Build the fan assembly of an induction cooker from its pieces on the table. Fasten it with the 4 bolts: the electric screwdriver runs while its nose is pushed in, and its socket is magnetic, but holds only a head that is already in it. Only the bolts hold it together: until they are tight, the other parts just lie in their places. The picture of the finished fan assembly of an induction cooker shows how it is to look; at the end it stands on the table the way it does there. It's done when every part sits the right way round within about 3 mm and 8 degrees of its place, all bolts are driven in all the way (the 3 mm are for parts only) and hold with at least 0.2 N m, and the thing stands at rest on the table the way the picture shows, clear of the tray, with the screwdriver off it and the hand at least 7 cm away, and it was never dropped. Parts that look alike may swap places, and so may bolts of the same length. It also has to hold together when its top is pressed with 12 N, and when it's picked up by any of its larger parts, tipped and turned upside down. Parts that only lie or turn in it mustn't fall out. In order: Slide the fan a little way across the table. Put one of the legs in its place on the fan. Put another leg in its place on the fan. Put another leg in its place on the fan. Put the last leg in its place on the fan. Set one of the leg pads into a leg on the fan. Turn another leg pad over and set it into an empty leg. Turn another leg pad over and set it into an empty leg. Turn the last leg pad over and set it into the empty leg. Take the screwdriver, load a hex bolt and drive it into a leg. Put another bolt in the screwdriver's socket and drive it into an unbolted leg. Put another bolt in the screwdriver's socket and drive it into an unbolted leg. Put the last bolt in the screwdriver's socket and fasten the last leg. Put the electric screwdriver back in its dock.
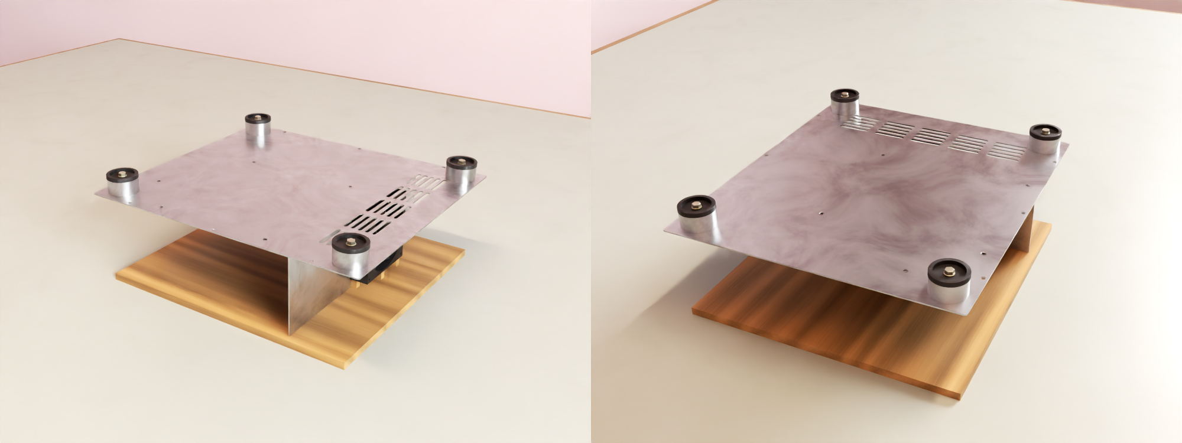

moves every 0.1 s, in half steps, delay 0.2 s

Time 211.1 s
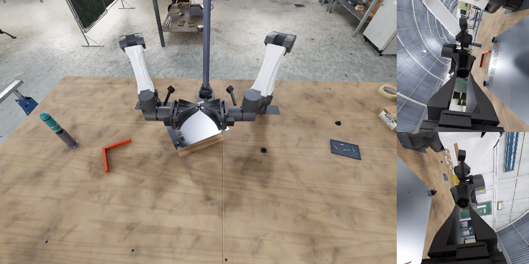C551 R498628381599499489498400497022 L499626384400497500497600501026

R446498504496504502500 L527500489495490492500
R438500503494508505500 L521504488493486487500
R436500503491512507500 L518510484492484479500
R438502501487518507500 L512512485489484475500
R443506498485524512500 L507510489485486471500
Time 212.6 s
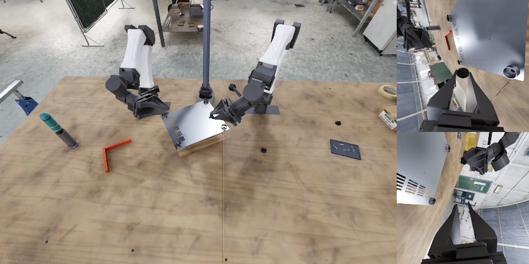C551 R464631378582519446536410523022 L509637380419556482559579481026

R454504499490516533500 L517514504490514463500
R456504501490514535500 L515510504490516465500
R458502503492510537500 L515510504492518467500
R458504503494510539500 L514510502492520467500
R456506505496508539500 L514510502492520467500
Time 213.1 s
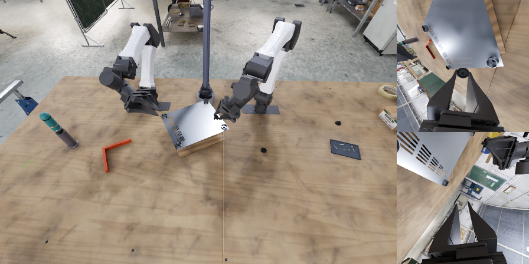C551 R454634377567536435563426524022 L513641382437576485576556468026

R454510505500506538500 L514510500492522467500
R454508507502502538500 L514508500492522467500
R457504509502500538500 L514508500494524466500
R459504509502498538500 L514508500495524468500
R461506508504496540500 L512508499495524470500
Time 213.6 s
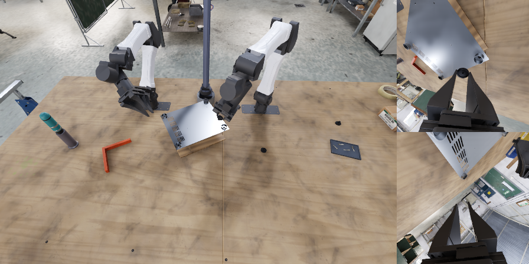C551 R444636379550554433583449521022 L517643382458590489582532452026

R461506508506494538500 L512508499495524472500
R461504510508492537500 L512508499497522472500
R463502510508492535500 L510508499497520476500
R465502510507492531500 L508508499498518480500
R467500508507492527500 L506512499498516482500
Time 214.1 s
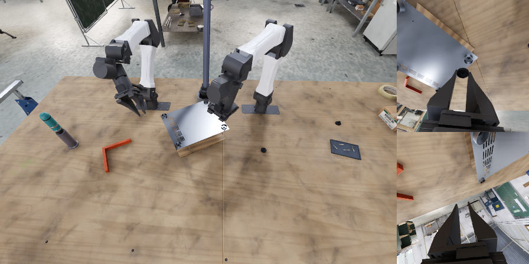C551 R435638382534571438594476524022 L520646382479597492576512437026

R471500507507492525500 L508518501500514484500
R476498505506492521500 L506520501501510488500
R480498504506492517500 L504518498499508494500
R486496502506494513500 L502518498
R490496501503496510500 L502518500500504496500
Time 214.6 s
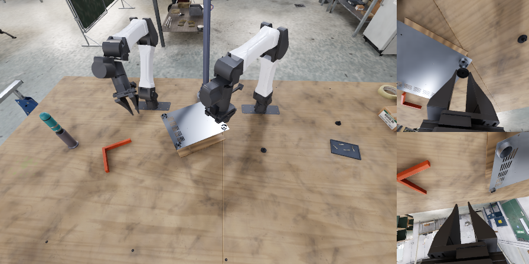C551 R428639384522580444596494529022 L522649382489599493571503429026

R492496499501496508500 L502514500
R492496499501496508500
R492496499503498508500
R494496501503498506500
R496496500
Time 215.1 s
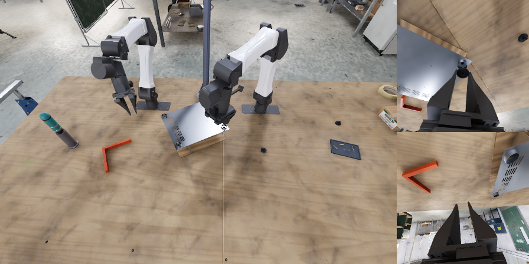C551 R426639384518582446595500531022 L522650382489599493570502428026

R498496500500498504500
R498496498
R498498498500498502500
hold
hold
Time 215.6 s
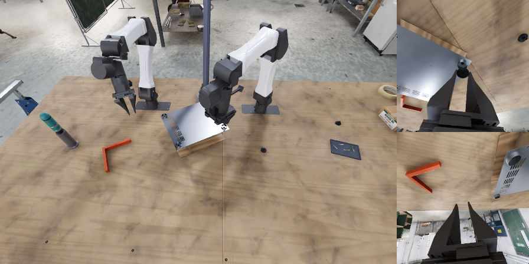C551 R425639384516583447595502532022 L522650382489599493570502428026

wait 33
L500508500500502500500
L502510500498502500500
L500516502498502502500
L498518502
L496514502
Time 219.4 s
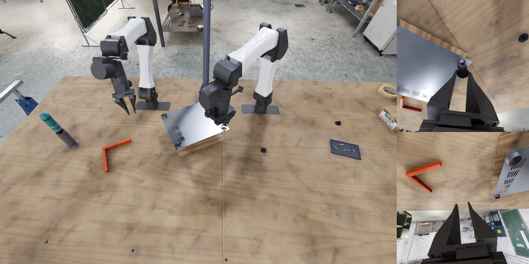C551 R425639384516583447595502532022 L522652382489599493569502428026

L496510500
L498508500
L498506502
hold
hold
